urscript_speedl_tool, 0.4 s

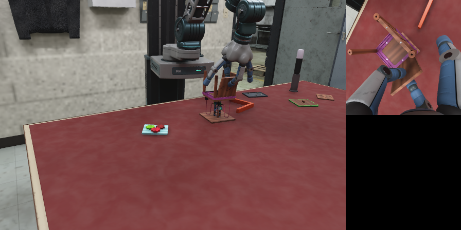R 219 233 996, -12 95 29, 34 31 -89, 0, tips 0 -5 157, 97 0 156, 0 14 158, -97 0 156. Base. Camera 1169, 1 36 93, 100 -2 0

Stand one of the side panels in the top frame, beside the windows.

speedl(in_tool([0.001, -0.002, 0.002, -0.08, 0.00, 0.00]), a=5)
rq_move(255)
set_thumb([0.000, 0.000, 0.000])
set_index([0.000, 0.000, 0.000])
set_middle([0.000, 0.000, 0.000])
set_ring([0.000, 0.000, 0.000])
set_base([0.000, 0.000, 0.000])
